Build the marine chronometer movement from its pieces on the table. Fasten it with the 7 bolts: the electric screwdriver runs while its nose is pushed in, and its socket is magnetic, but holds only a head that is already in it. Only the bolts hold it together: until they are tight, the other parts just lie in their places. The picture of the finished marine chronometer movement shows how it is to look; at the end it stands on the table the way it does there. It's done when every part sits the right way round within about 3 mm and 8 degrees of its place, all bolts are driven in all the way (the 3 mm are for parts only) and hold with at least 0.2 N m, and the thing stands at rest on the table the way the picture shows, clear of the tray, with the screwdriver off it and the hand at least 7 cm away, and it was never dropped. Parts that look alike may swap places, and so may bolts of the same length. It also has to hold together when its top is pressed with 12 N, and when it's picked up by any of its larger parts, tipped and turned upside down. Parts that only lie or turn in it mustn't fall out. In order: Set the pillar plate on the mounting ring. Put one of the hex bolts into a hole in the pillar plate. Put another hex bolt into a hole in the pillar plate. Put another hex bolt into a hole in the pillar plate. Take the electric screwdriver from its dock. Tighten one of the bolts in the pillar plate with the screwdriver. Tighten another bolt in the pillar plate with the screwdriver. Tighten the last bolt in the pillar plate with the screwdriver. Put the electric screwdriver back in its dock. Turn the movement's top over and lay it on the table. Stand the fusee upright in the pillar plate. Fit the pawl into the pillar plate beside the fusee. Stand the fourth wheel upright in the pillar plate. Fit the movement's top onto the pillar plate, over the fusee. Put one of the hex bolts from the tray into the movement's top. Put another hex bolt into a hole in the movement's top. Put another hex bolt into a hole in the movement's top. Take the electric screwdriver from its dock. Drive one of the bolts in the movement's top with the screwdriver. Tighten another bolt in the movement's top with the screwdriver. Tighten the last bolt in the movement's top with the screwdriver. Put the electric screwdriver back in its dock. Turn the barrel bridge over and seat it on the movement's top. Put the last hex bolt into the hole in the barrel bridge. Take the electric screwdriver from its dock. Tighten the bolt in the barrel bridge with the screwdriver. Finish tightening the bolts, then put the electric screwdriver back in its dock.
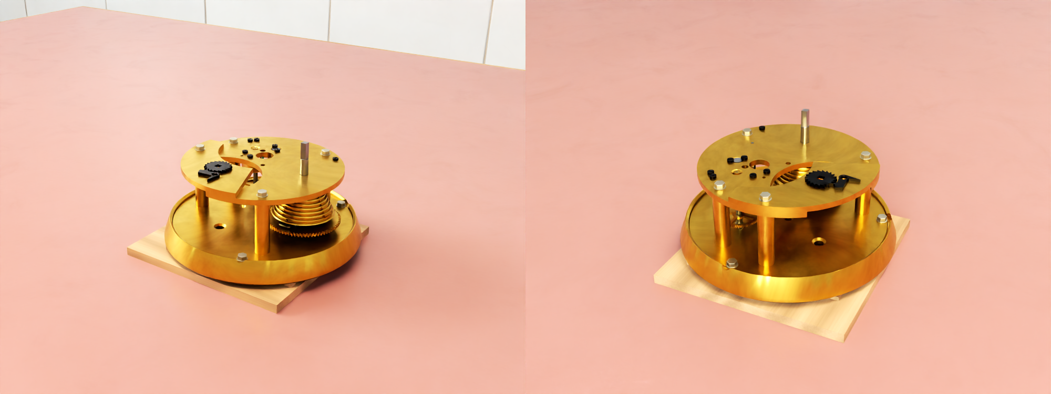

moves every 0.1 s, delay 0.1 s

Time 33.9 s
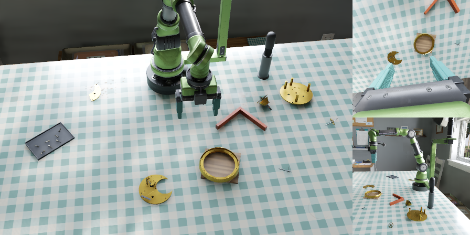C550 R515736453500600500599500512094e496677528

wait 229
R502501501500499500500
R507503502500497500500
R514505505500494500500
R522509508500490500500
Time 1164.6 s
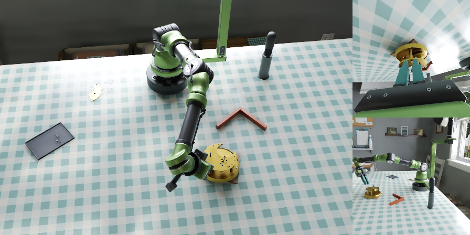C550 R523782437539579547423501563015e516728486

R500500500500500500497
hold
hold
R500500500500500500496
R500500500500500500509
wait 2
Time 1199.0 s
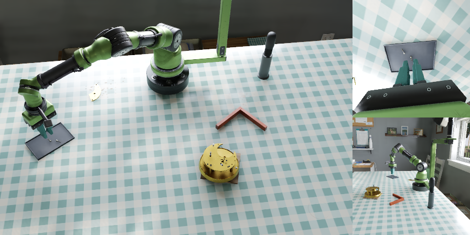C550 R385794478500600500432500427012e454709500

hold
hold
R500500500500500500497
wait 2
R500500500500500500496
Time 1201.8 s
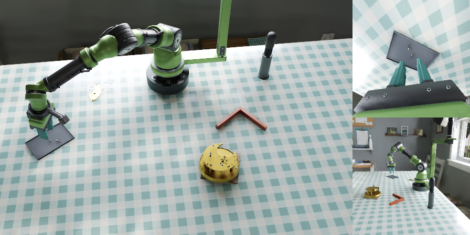C550 R386791478488599511482508402032e459706500

R501499499506482501500
R501499500506482501500
R500499500507483501500
R501499500507483501500
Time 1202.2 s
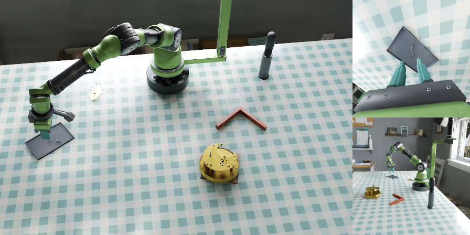C550 R386791477482597516508518402032e461705500

R501500499507483500500
R501500499507483500500
R501500499508483500500
R500500499508483500500e506503495
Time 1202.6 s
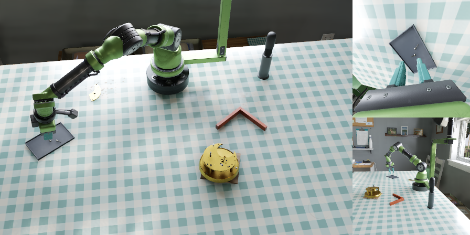C550 R387791477477595521533528410032e462705499

R500500499508484500500
R501500499508484500500
R502500499508483499500
R501500499509483499500
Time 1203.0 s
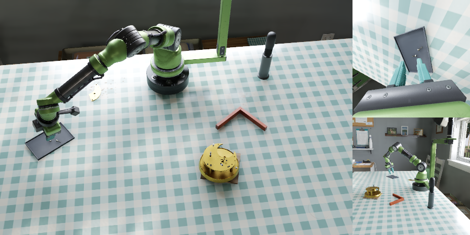C550 R387791477471592526554538425032e465706497

R500500499509484499500
R500500499509485498500
R500500499510484498500
R501501499510484498500
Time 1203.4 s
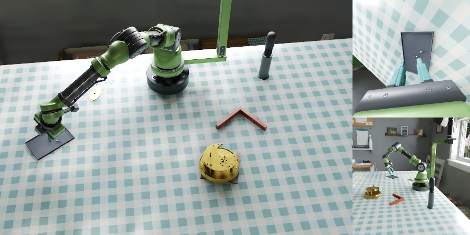C550 R387791476466588532573547450032e466707496

R501501500510485498500
R501501500510485498500
R501501499510485497500
R501501499511485497500
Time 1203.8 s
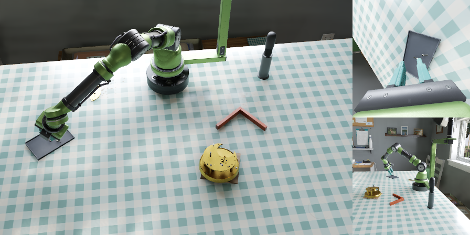C550 R388791476461584537583549475032e467708495

R501501499511485497500
R502502499511485497500
R501501499511486497500
R501501499511486496500
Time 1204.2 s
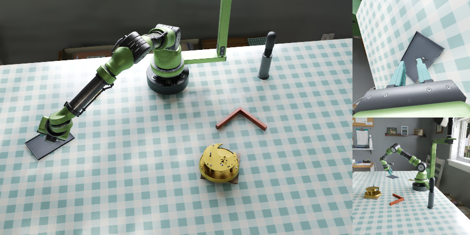C550 R388792476456580541588548500032e468709494

R501501499512486496500
R502502499512486496500
R502503499512487496500
R501502499512487496500
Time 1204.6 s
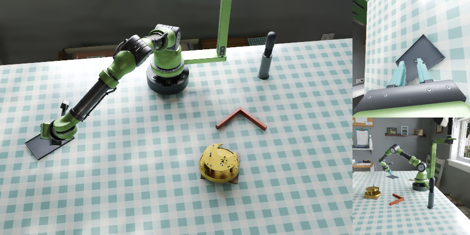C550 R389792475452575545588540527032e469711492

R500502499512487496500
R500502499512487495500
R501503499513487495500
R501503499513488495500
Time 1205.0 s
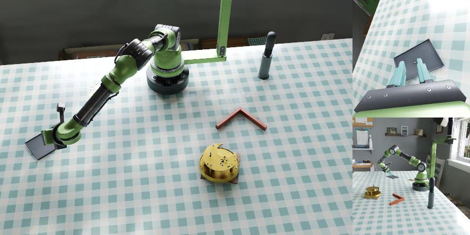C550 R389793475448570549582527550032e470713491

R501504499513488495500
R501504500513489495500
R501504500511490495500
R500503499509492496500
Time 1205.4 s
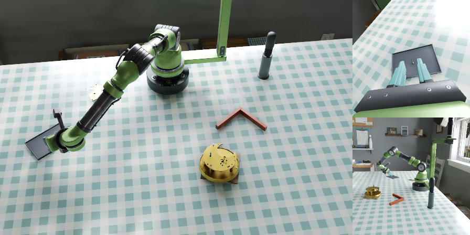C550 R389795475444564553572507569032e470717489

R500502499507494498500
R501502500504496499500
R501501501502499499500
hold
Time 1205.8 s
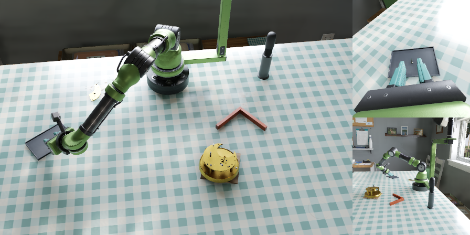C550 R390796474442562553568500573032e471718488

hold
hold
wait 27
R500500500500499501500
R500500500501498501480
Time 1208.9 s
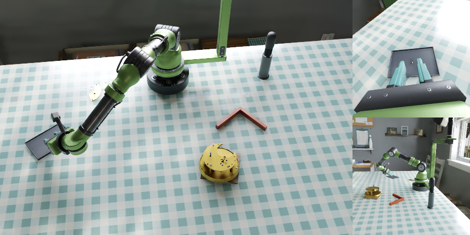C550 R390796474442561554568500573032e471718488

R501500500502497502500
R501500500502496503500
R502501500502495503500
R502501500503495503500
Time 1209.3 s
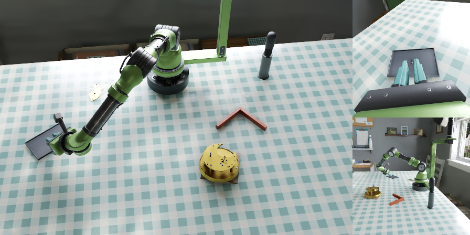C550 R390796474437558552564501576012e473718487

R502500500503495504500
R501501500503496504500
R499502501503497503500
R497504502502497502500
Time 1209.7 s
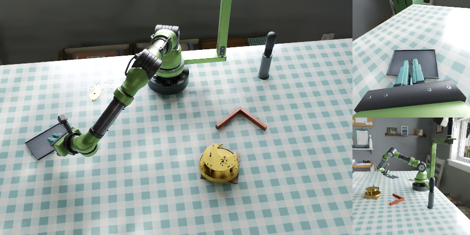C550 R391796475431552550559500581012e477719486

R495504503
R494505504501499501500
R493505505
R494505506
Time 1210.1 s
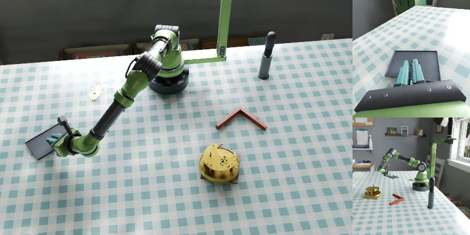C550 R388798476429550549557500582012e477721485

R494504505
R495503503
R496502502
hold
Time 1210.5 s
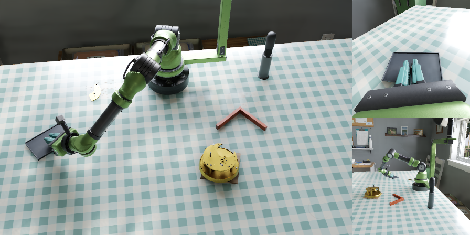C550 R386800478429550549557500582012e475722485

hold
R500501500500500500488
hold
hold
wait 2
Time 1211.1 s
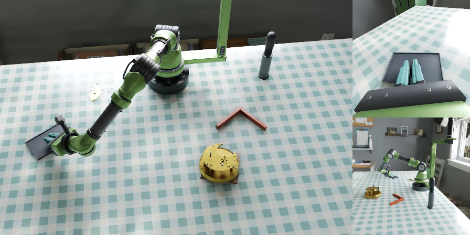C550 R386800478429550550557500582006e475722485

hold
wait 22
R501498500
R502495499499501500500
R505492496497502501500
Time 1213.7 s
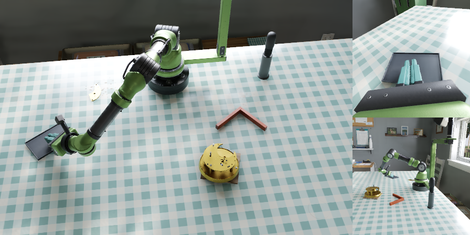C550 R386799478429550549557500582006e475722485

R510490493495503502500
R516491488492505503500
R522492484488507504500
R526494482486508504500
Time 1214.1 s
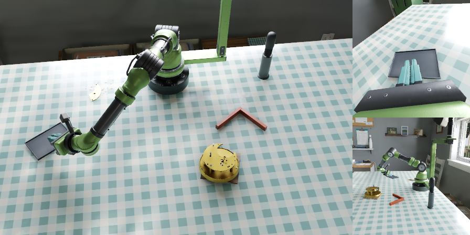C550 R391795474430552549562510578006e478719486

R528495480486509505500
R529496479485510505500
R530496479485510505500
R530496480486510504500
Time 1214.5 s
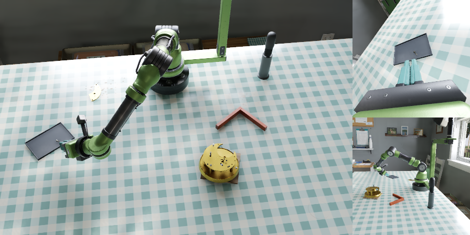C550 R404793465432558546570531564006e485716486

R531496481486510504500
R532497482485510504500
R533498482486511504500
R533497483486511504500
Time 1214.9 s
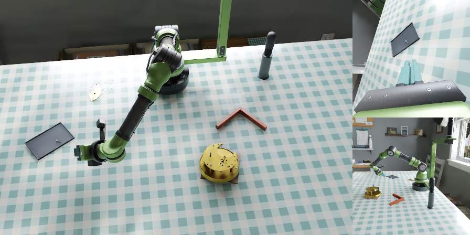C550 R418792457435563542576548544006e492714487

R534497484486511504500
R535497485486511504500
R535496485486512504500
R535496486486512503500
